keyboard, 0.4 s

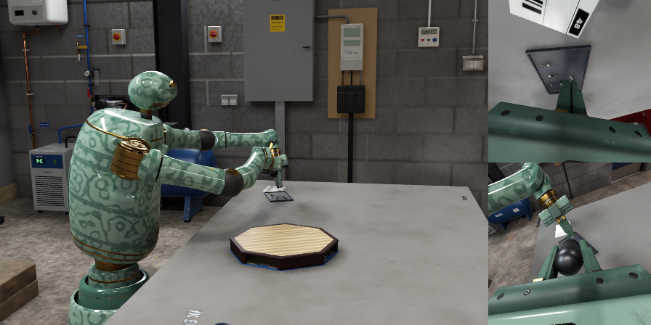R 101 459 2237, 23 36 90, 96 7 -28, 36. L 136 566 2396, 15 85 -50, 97 -22 -7, 2. Base. Camera 1373, 0 19 98, 100 2 0

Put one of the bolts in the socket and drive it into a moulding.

R> x10 L> a2 r2 s7 x2
